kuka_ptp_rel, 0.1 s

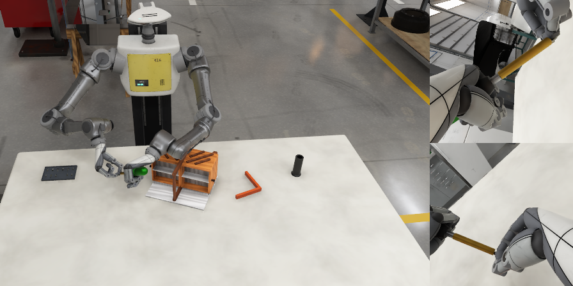R joints 39 44 -36 114 35 -68 128, 719 -148 156, 34 80 -49, 71 -56 -43, 0, tips 19 46 123, 19 57 124, 7 47 75, -11 45 66. L joints 67 17 -37 52 -111 33 122, 851 -95 182, 67 -14 -73, -21 91 -37, 0, tips 22 -64 115, 22 -41 73, 6 -40 74, -10 -36 68. Torso joints 633. Base. Camera 2077 -5 1333, -78 15 -60, 15 99 5

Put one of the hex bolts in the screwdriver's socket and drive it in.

R: PTP_REL {A1 -0.06, A2 0.14, A3 0.26, A4 -0.15, A5 1.05, A6 0.58, A7 -0.49}
